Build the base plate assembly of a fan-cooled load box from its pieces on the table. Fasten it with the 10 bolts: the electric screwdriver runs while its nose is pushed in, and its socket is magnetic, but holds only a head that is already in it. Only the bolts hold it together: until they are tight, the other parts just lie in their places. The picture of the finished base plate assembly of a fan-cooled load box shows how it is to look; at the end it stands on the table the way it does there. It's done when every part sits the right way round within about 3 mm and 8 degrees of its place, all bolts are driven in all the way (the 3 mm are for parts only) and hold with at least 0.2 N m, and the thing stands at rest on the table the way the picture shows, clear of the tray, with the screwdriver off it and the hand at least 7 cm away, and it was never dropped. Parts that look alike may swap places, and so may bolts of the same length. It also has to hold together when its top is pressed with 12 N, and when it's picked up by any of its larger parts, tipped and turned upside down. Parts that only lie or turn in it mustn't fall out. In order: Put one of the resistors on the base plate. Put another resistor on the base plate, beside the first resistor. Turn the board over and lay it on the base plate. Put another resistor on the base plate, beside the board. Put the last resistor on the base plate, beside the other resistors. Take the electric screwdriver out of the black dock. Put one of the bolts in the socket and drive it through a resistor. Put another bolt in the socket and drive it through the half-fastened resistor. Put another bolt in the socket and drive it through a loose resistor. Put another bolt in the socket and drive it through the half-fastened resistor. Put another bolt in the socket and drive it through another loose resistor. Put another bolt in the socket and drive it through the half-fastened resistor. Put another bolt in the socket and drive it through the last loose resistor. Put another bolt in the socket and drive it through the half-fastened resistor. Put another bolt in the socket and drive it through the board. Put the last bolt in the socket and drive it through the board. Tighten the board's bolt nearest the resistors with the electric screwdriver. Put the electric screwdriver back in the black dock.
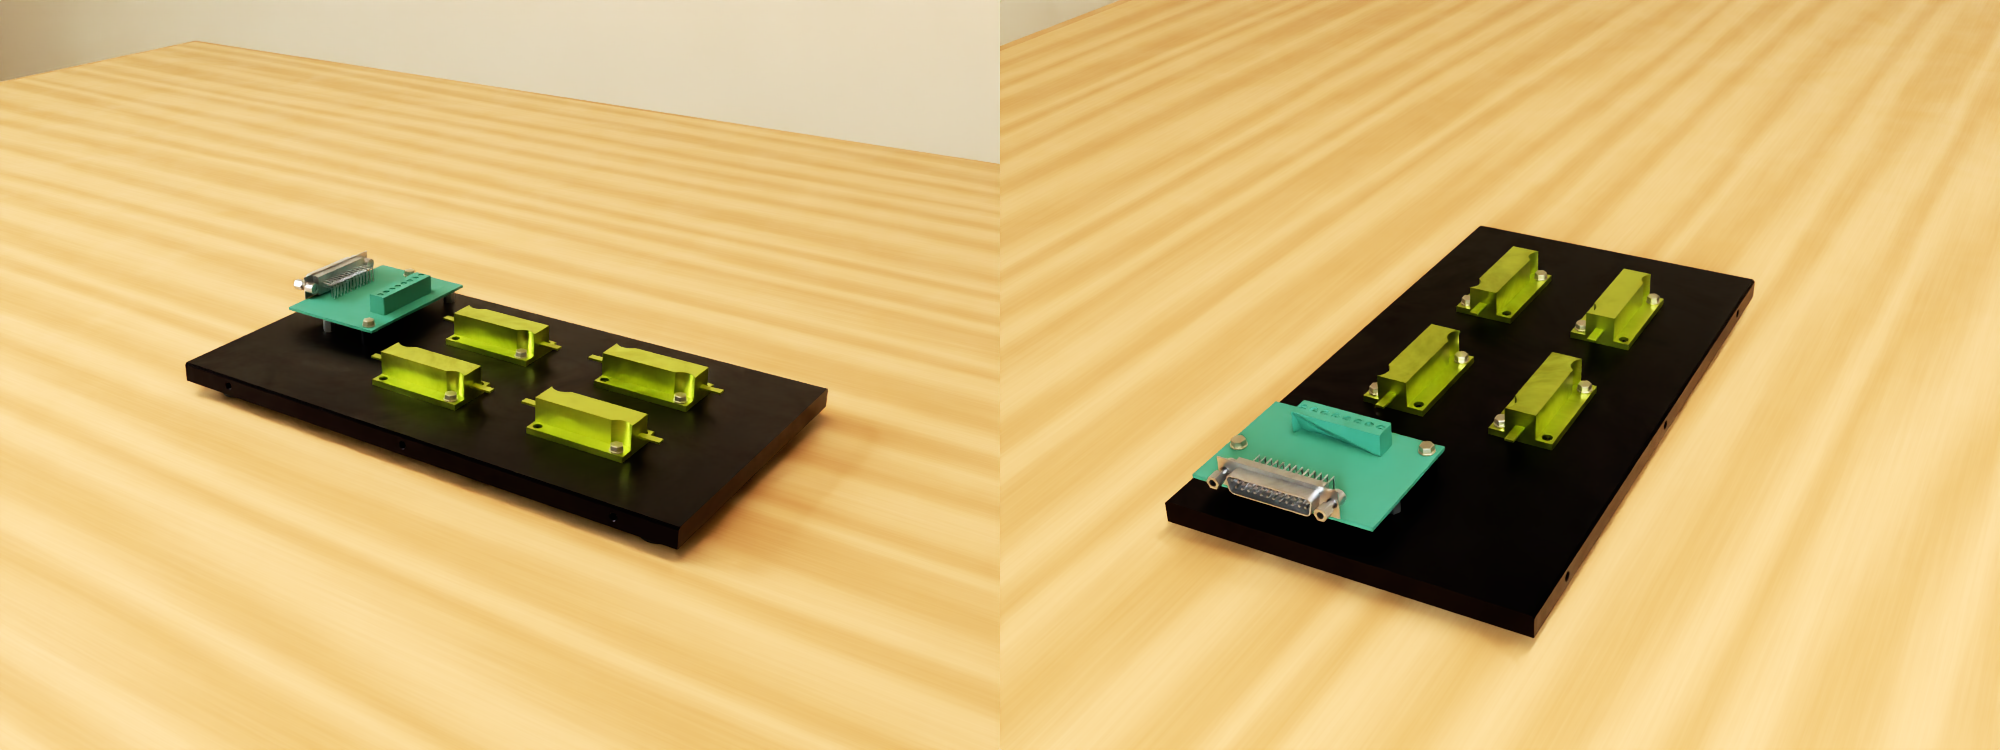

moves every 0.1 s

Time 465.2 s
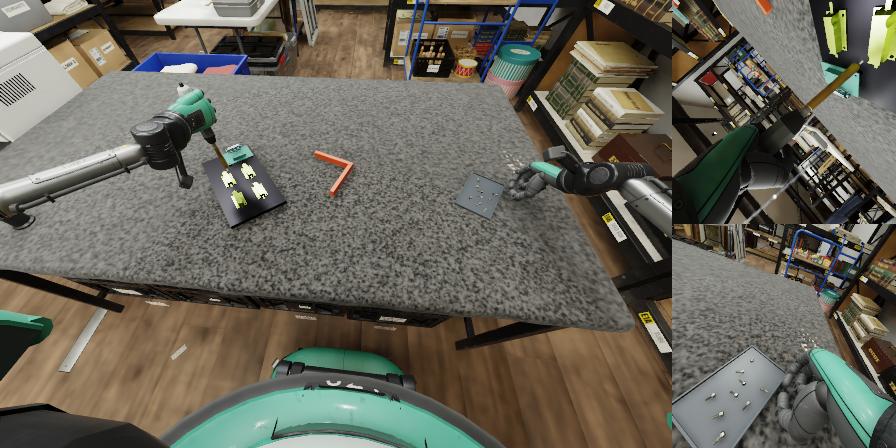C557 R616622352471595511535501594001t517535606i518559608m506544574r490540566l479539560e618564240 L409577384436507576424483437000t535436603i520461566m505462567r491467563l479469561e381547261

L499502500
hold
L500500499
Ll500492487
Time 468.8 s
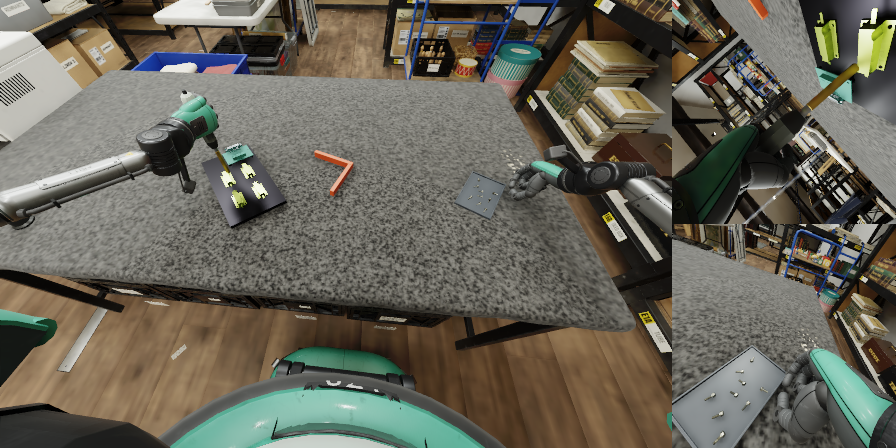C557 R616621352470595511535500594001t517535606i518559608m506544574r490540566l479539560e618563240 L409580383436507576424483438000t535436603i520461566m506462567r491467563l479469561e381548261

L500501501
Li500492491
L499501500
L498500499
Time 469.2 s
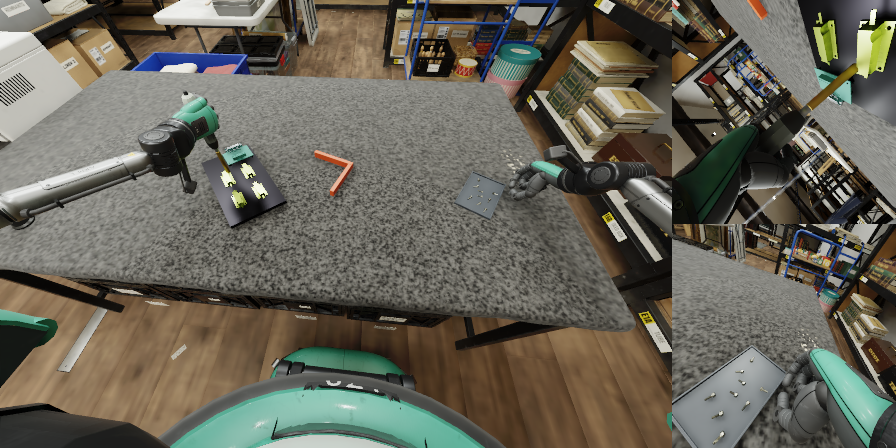C557 R616621352470595511535500594001t517535606i518559608m506544574r490540566l479539560e618563240 L409581383436507576424483438000t535436603i520461566m506462567r490467563l479469561e382548261

L499500498
L500500498
L501501498
L502501499m500494491
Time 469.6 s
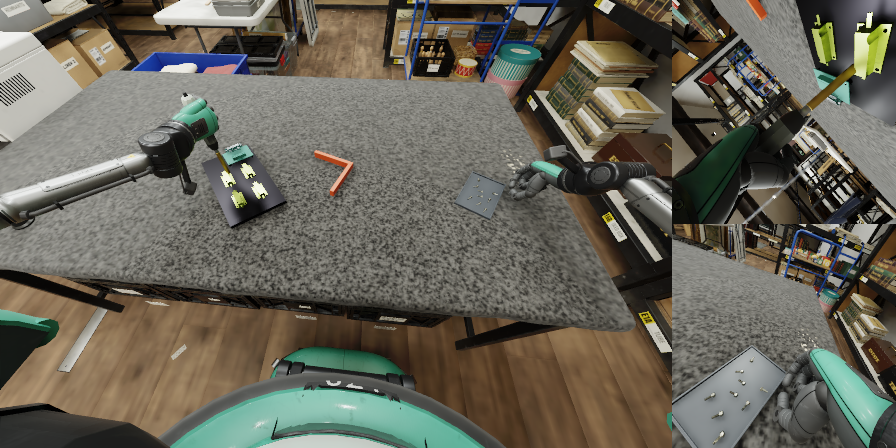C557 R616621352470595511535500594001t517535606i518559608m506544574r490540566l479539560e618563240 L409582383436507576424483437000t534436603i520461566m506462567r490467563l479469561e381549261

L502501500
L501501502
Li501493491r500493489
L499501500
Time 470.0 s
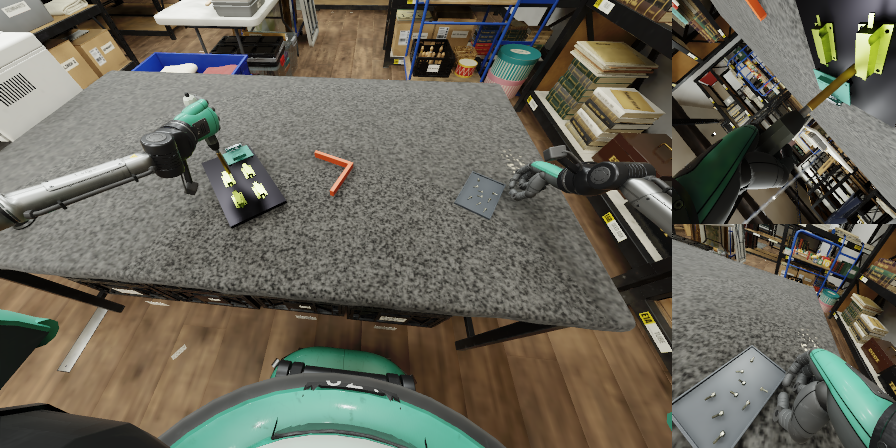C557 R616621352470595511535500594001t517535606i518559608m506544574r490540566l479539560e618563240 L409582383436507576424483438000t534436603i520461566m506462567r491467563l479469561e382549262

hold
L499501499
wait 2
Li501493490
Le504523492
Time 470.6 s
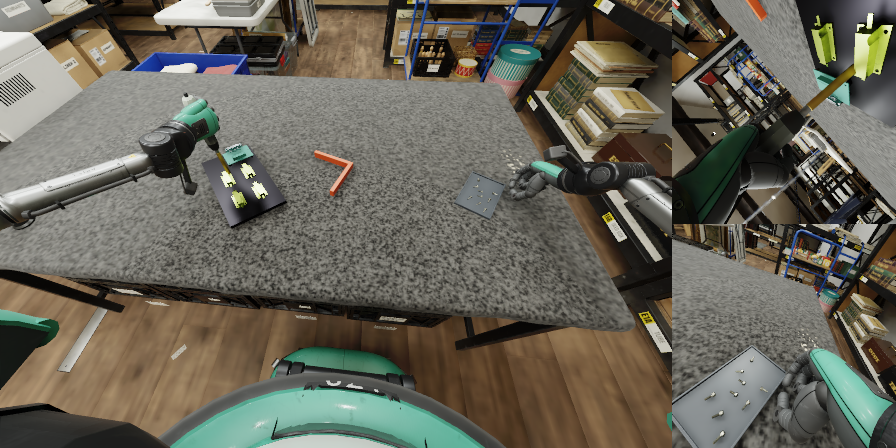C557 R616621352470595511535500594001t517535606i518559608m506544574r490540566l479539560e618563240 L409582383436508576424483438000t534436603i520461566m506462566r491467563l479469561e382549261

hold
L498499499
L500496499
Lr499493489
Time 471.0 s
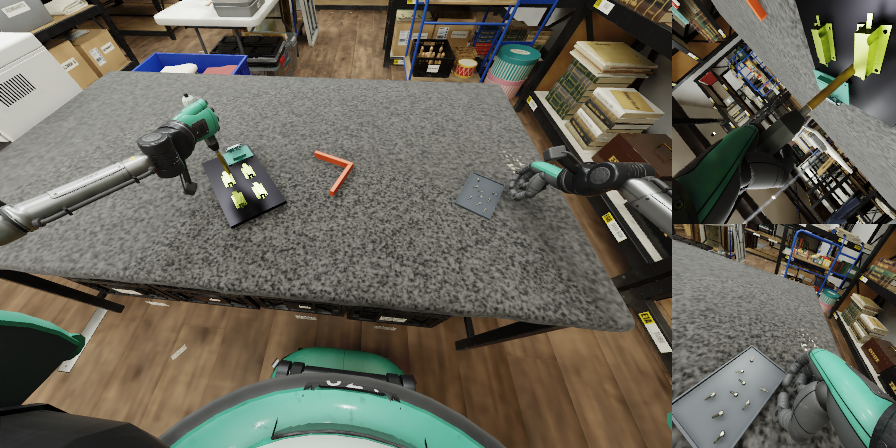C557 R616622352470595511535500594001t517535606i518559608m506544574r490540566l479539560e618563240 L409582383436507576424483438000t534436603i520461566m506462566r491467563l479469561e382554259

Lm499493492
L500500500i501492491
L499501500
L499503501
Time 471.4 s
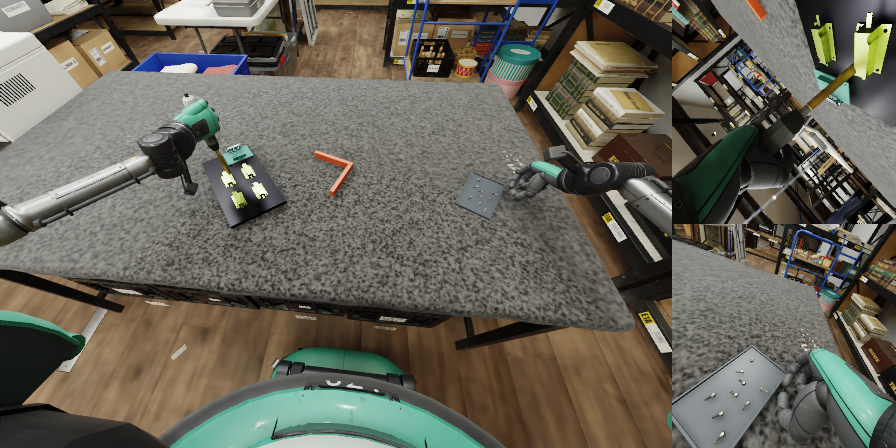C557 R616621352470595511535500594001t517535606i518559608m506543574r490540566l479539560e618563240 L409582383436507576424483437000t534436603i520461566m505462567r491467563l479469561e383555259

L499503501
L499504501
L498505502m500493492
hold
